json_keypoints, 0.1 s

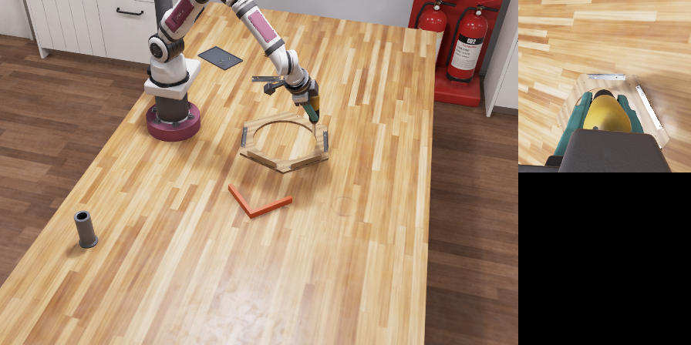R 450 -39 173, 28 45 -85, 15 -89 -43, 31. Camera 603 -1361 1107, -17 73 -66, 97 25 2
{"arm": {"points": [415.8, -93.0, 274.8, 446.2, -16.4, 184.0, 453.6, -61.5, 162.4]}}

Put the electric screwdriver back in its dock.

{"arm": {"points": [373.7, -124.2, 285.4, 409.9, -67.5, 185.6, 410.6, -85.8, 177.4]}}
